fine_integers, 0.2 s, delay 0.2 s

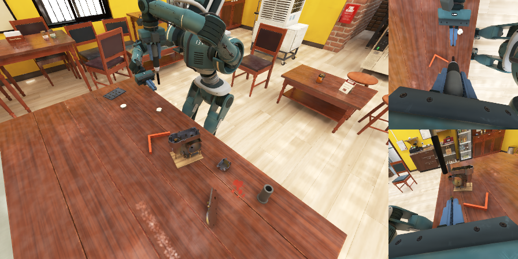R 381 -43 229, 0 94 -34, 100 1 1, 3. L 376 16 428, 1 0 -100, -98 18 -1, 30. Base. Camera 806 777 766, -48 -53 -70, -74 67 1
38141,-4250,22859,-14511,-14743,-10289,282,37637,1642,42838,-20098,24061,-77,3020,0,0,0

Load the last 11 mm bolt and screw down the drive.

37724,-313,24828,-13977,-13927,-10817,0,37640,1655,42890,-20083,24076,-75,15,3,-2,0
